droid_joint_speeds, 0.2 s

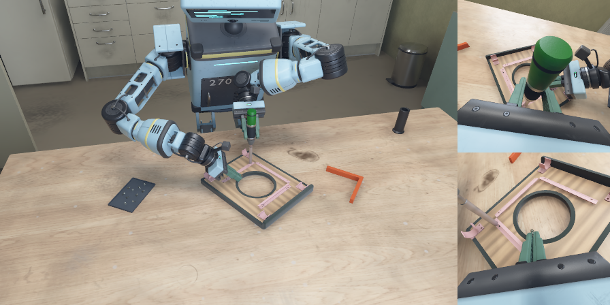R joints 95 42 -78 99 97 -49 140, 529 -65 36, 7 72 -69, 100 -9 0, 2. L joints 134 10 -108 131 -140 97 -60, 458 -1 156, 82 -7 -57, -9 -100 0, 31. Torso joints 345. Base. Camera 1480 -264 876, -79 14 -60, 18 98 -1

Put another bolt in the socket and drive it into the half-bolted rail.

[-0.02, 0.00, 0.00, -0.01, 0.00, 0.01, -0.03, 1.00, 0.00, 0.00, 0.00, 0.00, 0.00, 0.00, 0.00, 1.00, 0.000, 0.000, 0.000, 0.00]
